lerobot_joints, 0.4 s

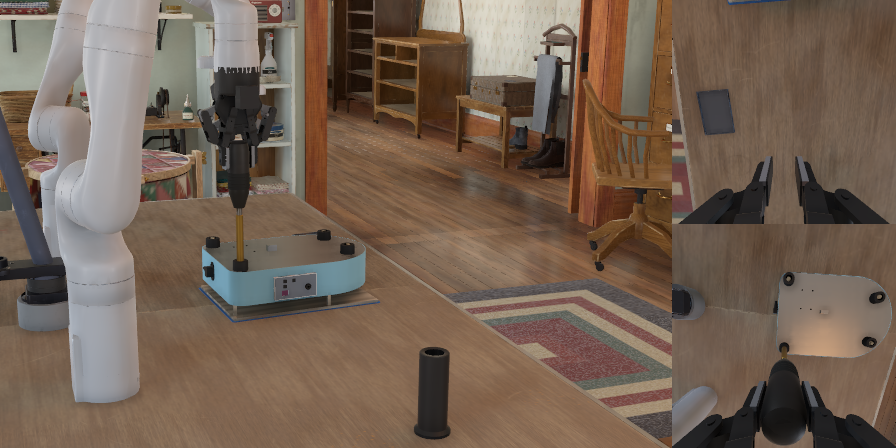R joints 18 11 -30 100 6 71 48, 319 -78 289, 0 0 -100, 99 14 0, 37. L joints -46 24 -47 106 21 59 80, 437 405 201, 0 0 -100, -100 -1 0, 24. Camera -65 -1671 565, 32 92 -24, 94 -33 1
{"right_j1.pos": 18.4, "right_j2.pos": 11.0, "right_j3.pos": -30.4, "right_j4.pos": 99.7, "right_j5.pos": 5.6, "right_j6.pos": 70.9, "right_j7.pos": 47.8, "right_grip.pos": 44, "left_j1.pos": -46.1, "left_j2.pos": 24.3, "left_j3.pos": -47.5, "left_j4.pos": 106.0, "left_j5.pos": 20.8, "left_j6.pos": 58.8, "left_j7.pos": 79.7, "left_grip.pos": 28}

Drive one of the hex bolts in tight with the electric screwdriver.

{"right_j1.pos": 18.6, "right_j2.pos": 11.6, "right_j3.pos": -30.3, "right_j4.pos": 100.8, "right_j5.pos": 6.1, "right_j6.pos": 69.4, "right_j7.pos": 47.3, "right_grip.pos": 32, "left_j1.pos": -46.1, "left_j2.pos": 24.3, "left_j3.pos": -47.5, "left_j4.pos": 106.0, "left_j5.pos": 20.8, "left_j6.pos": 58.8, "left_j7.pos": 79.7, "left_grip.pos": 28}
